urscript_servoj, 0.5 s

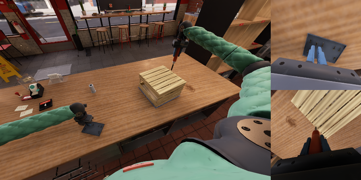R joints 63 70 -52 88 -99 101 -145, 763 -663 1118, 0 1 -100, 36 93 1, 30. L joints 63 51 -96 120 61 -76 -134, 570 186 795, -1 0 -100, -47 -88 0, 10. Torso joints 763. Base. Head -21 46. Camera 138 -33 1522, 64 -25 -72, -36 -93 0
servoj([1.1024, 1.2303, -0.9137, 1.5381, -1.7322, 1.7639, -2.5302]) # right
rq_move(185) # right
servoj([1.1045, 0.8922, -1.6748, 2.1012, 1.0674, -1.3289, -2.3473]) # left
rq_move(232) # left
set_torso([0.763])
set_base([0.000, 0.000, 0.0000])
set_head([-0.3705, 0.8017])

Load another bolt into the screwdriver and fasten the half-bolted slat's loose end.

servoj([1.1004, 1.2282, -0.9150, 1.5377, -1.7351, 1.7606, -2.5290]) # right
rq_move(207) # right
set_base([0.000, 0.000, 0.0001])
